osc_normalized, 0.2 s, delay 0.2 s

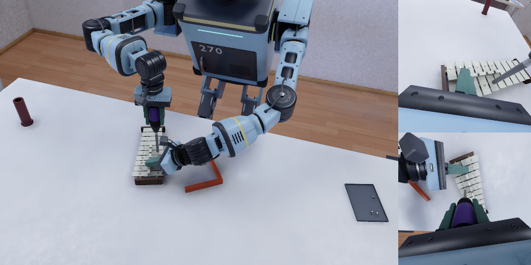R 536 -107 181, 5 0 -100, 27 -96 1, 37. L 613 -103 56, 1 -85 -53, -100 -1 0, 0. Base. Camera 1372 341 965, -70 -25 -67, -33 94 0

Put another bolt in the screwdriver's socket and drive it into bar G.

[-0.002, 0.000, -0.007, 0.000, 0.000, 0.000, 0.97, 0.000, 0.000, 0.000, 0.000, 0.000, 0.000, 1.00, 0.000, 0.000, 0.000]
